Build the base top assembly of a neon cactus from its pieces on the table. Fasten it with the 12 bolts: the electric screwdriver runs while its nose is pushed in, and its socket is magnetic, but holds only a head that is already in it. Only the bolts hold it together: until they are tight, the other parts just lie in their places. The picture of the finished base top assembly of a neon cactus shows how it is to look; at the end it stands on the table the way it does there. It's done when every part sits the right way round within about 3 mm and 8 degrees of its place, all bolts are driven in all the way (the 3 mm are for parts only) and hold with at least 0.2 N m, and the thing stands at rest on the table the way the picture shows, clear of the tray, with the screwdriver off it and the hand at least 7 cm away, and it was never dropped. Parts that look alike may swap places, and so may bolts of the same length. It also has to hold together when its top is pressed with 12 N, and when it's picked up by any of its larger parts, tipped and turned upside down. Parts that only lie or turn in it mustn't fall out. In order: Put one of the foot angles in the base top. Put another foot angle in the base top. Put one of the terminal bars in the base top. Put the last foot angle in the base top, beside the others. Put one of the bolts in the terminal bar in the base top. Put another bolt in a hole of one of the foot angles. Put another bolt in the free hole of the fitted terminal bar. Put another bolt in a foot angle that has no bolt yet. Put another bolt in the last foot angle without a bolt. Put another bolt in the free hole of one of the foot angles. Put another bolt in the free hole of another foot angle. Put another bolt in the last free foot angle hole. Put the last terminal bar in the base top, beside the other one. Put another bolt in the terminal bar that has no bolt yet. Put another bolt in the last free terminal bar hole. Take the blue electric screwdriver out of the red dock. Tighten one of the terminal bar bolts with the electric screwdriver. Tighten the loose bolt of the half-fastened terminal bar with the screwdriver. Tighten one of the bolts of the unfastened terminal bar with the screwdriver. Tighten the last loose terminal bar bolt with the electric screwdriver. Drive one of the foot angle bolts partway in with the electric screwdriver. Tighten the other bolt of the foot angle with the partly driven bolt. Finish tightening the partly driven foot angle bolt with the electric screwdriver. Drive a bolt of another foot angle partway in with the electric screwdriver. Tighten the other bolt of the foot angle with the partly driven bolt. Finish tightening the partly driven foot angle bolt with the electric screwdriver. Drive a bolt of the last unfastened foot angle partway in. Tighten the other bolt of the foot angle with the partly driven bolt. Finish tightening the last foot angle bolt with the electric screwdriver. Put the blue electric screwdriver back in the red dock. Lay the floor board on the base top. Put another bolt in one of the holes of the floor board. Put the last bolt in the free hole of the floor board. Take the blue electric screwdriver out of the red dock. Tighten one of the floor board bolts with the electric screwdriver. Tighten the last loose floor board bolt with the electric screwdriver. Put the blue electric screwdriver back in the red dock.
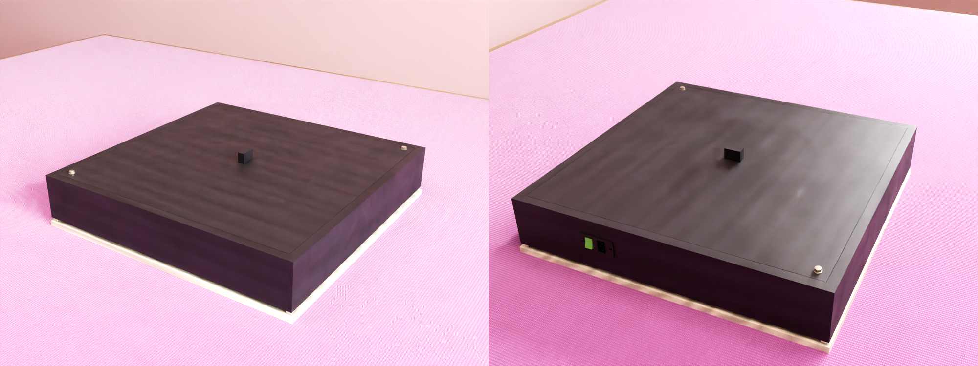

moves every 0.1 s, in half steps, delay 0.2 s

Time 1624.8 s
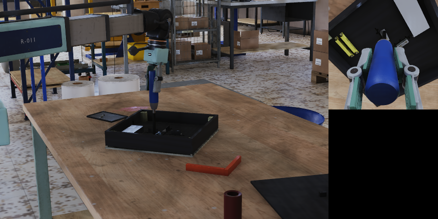C514 R489595704489599492439500580031e478539691

hold
hold
hold
R502500501
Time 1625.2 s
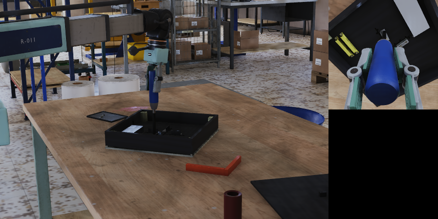C514 R489595704489599492439500580031e478539691

hold
hold
R503498499
hold
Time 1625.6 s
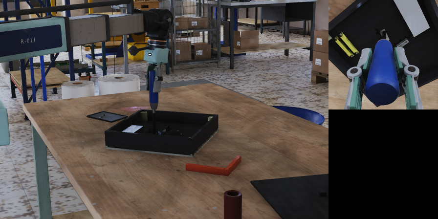C514 R489595704489599491439500580031e478539691

R503500499
R503500499
hold
R503500499
